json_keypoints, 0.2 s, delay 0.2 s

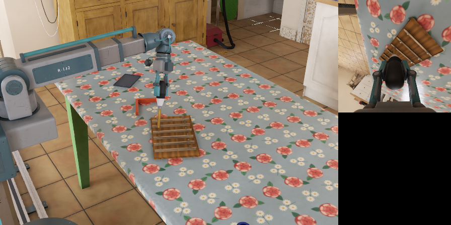R 599 -100 167, -28 -30 -91, 91 21 -35, 36. Base. Camera -124 -1386 914, 44 75 -50, 86 -52 -2
{"arm": {"points": [633.0, -64.2, 276.3, 573.9, -105.6, 176.4, 625.0, -94.1, 157.0]}, "base": [0.0, 0.0, 0.000]}

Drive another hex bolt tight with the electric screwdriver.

{"arm": {"points": [608.2, -92.8, 310.1, 575.0, -112.2, 194.7, 613.6, -102.0, 188.9]}}
